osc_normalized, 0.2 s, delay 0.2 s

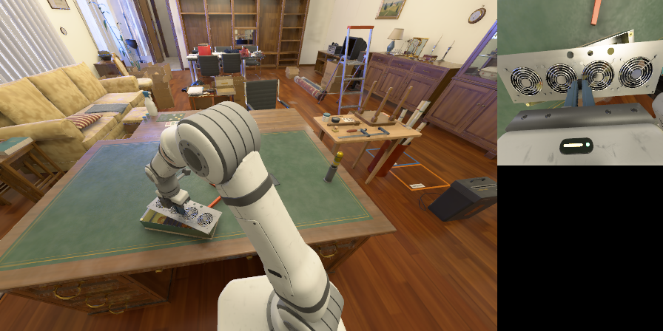R 422 370 125, 0 0 -100, -49 -87 0, 8. Base. Camera 7 140 709, 74 -9 -66, -12 -99 0

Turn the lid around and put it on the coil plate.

[-0.033, 0.050, -0.008, -0.002, -0.002, 0.096, 0.99, 0.000, 0.000, 0.000]
